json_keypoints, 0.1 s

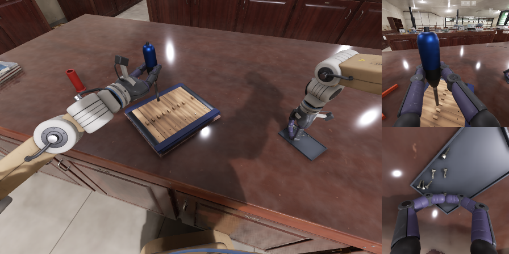R 457 -460 -3, 1 0 -100, -93 36 -1, 0, tips 0 -8 126, 0 6 126. L 572 21 263, 78 -62 -7, -62 -78 3, 21, tips 0 -9 150, 0 -46 156. Base. Head -8 50. Camera 103 -11 543, 63 -9 -77, -14 -99 0
{"right": {"points": [455.6, -459.4, 117.1, 466.3, -463.3, -2.8, 447.7, -456.2, -3.0], "thumb": [0.0, -8.4, 125.6], "index": [0.0, 6.1, 126.3]}, "left": {"points": [478.3, 94.9, 271.3, 559.5, 4.6, 263.6, 584.8, 36.6, 262.4], "thumb": [0.0, -8.6, 150.1], "index": [0.0, -46.0, 156.3]}, "base": [0.0, 0.0, 0.000], "head": [-0.138, 0.874]}

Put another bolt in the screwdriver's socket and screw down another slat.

{"right": {"points": [455.3, -458.9, 111.5, 464.8, -462.5, -8.5, 446.2, -455.3, -8.5], "thumb": [0.0, -4.5, 125.5], "index": [0.0, -2.9, 121.3]}, "left": {"points": [478.5, 95.0, 271.9, 564.3, 10.4, 263.9, 580.5, 31.0, 263.3], "thumb": [2.0, -61.6, 101.1], "index": [-1.0, 26.0, 139.3]}, "base": [0.0, 0.1, 0.000], "head": [-0.137, 0.874]}
